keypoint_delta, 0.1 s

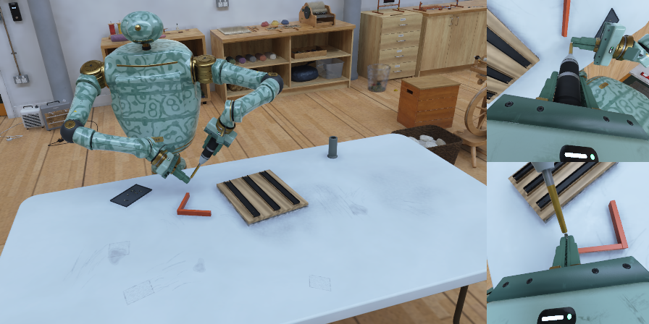R -271 810 1446, 72 69 -6, -9 0 -100, 2. L -163 677 1443, -49 82 30, -79 -57 24, 37. Base. Camera 893, -2 46 89, 100 5 0

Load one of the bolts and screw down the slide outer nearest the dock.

R500500500499500496500500505 L500500500506505496492494504 B500500500
